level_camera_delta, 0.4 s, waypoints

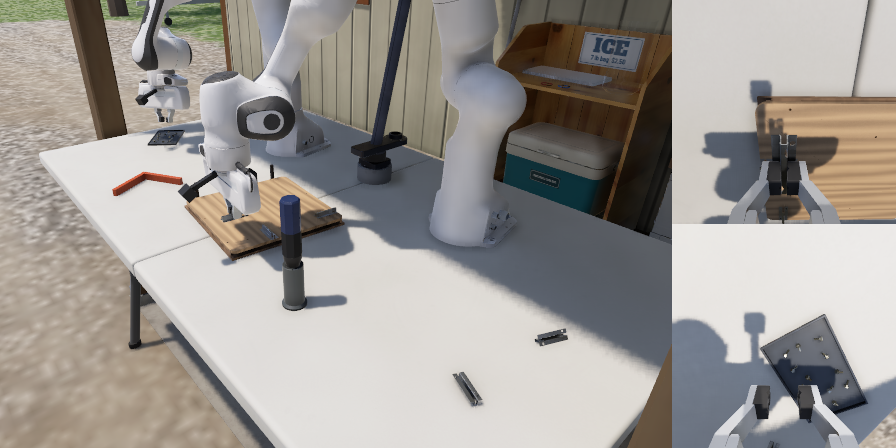R -578 502 1652, -1 98 -20, -89 8 44, 23. L -217 489 947, -1 100 1, -56 -1 83, 5. Camera 587, 0 48 88, 100 0 0

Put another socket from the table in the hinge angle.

R585523638518531496500 L500500500500500500495
